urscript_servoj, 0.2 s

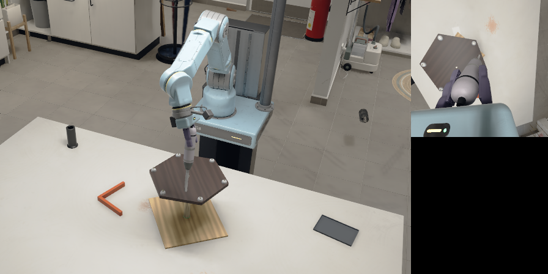R joints -9 35 -9 76 12 69 56, 679 111 403, 22 37 -90, 97 1 24, 34. Torso joints 588. Base. Camera 1850 564 1266, -79 -27 -56, -36 93 6
servoj([-0.1606, 0.6037, -0.1565, 1.3274, 0.2111, 1.2059, 0.9841])
rq_move(135)
set_torso([0.588])
set_base([0.000, 0.000, 0.0000])

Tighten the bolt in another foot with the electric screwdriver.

servoj([-0.1019, 0.7235, -0.1743, 1.0818, 0.0684, 1.4834, 0.9418])
rq_move(253)
